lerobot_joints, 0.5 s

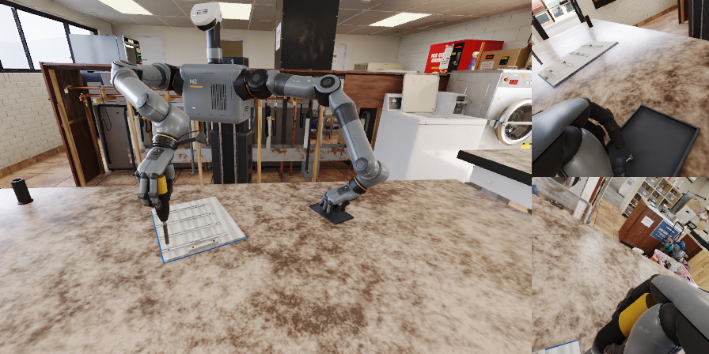R joints 93 16 -90 56 -116 59 -107, 659 117 934, 4 2 -100, 100 -3 4, 27, tips 17 27 123, 26 71 125, 6 70 124, -14 42 56. L joints 32 89 -76 64 150 -74 -110, 304 572 777, -26 -4 -97, -31 95 4, 1, tips 17 -34 108, 25 -59 109, 6 -44 75, -13 -40 67. Torso joints 665. Base. Camera 1150 526 1245, -90 -23 -38, -26 97 2
{"right_j1.pos": 92.8, "right_j2.pos": 16.3, "right_j3.pos": -90.1, "right_j4.pos": 55.9, "right_j5.pos": -116.0, "right_j6.pos": 59.0, "right_j7.pos": -107.2, "right_grip.pos": 28, "right_thumb_x.pos": 17.1, "right_thumb_y.pos": 26.9, "right_thumb_z.pos": 123.1, "right_index_x.pos": 25.7, "right_index_y.pos": 70.8, "right_index_z.pos": 124.6, "right_middle_x.pos": 5.6, "right_middle_y.pos": 69.6, "right_middle_z.pos": 123.9, "right_ring_x.pos": -13.5, "right_ring_y.pos": 42.4, "right_ring_z.pos": 56.4, "left_j1.pos": 31.7, "left_j2.pos": 89.1, "left_j3.pos": -76.1, "left_j4.pos": 64.4, "left_j5.pos": 150.0, "left_j6.pos": -73.6, "left_j7.pos": -110.0, "left_grip.pos": 1, "left_thumb_x.pos": 17.0, "left_thumb_y.pos": -33.6, "left_thumb_z.pos": 107.6, "left_index_x.pos": 25.0, "left_index_y.pos": -58.7, "left_index_z.pos": 109.1, "left_middle_x.pos": 5.6, "left_middle_y.pos": -43.9, "left_middle_z.pos": 75.2, "left_ring_x.pos": -13.1, "left_ring_y.pos": -40.4, "left_ring_z.pos": 66.8, "t1.pos": 664.6, "forward.pos": 0.0, "left.pos": 0.0, "turn_left.pos": 0.0}

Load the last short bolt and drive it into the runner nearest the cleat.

{"right_j1.pos": 92.9, "right_j2.pos": 16.5, "right_j3.pos": -90.1, "right_j4.pos": 56.1, "right_j5.pos": -116.0, "right_j6.pos": 59.1, "right_j7.pos": -107.1, "right_grip.pos": 12, "right_thumb_x.pos": 21.4, "right_thumb_y.pos": 60.0, "right_thumb_z.pos": 110.0, "right_index_x.pos": 25.7, "right_index_y.pos": 53.4, "right_index_z.pos": 119.9, "right_middle_x.pos": 4.6, "right_middle_y.pos": 53.4, "right_middle_z.pos": 117.1, "right_ring_x.pos": -13.4, "right_ring_y.pos": 42.5, "right_ring_z.pos": 56.3, "left_j1.pos": 30.7, "left_j2.pos": 87.7, "left_j3.pos": -76.1, "left_j4.pos": 63.7, "left_j5.pos": 149.6, "left_j6.pos": -72.5, "left_j7.pos": -110.5, "left_grip.pos": 1, "left_thumb_x.pos": 16.8, "left_thumb_y.pos": -33.7, "left_thumb_z.pos": 108.0, "left_index_x.pos": 24.9, "left_index_y.pos": -58.9, "left_index_z.pos": 109.1, "left_middle_x.pos": 5.6, "left_middle_y.pos": -43.9, "left_middle_z.pos": 75.3, "left_ring_x.pos": -13.2, "left_ring_y.pos": -40.4, "left_ring_z.pos": 66.9, "t1.pos": 664.8, "forward.pos": 0.0, "left.pos": 0.0, "turn_left.pos": 0.0}
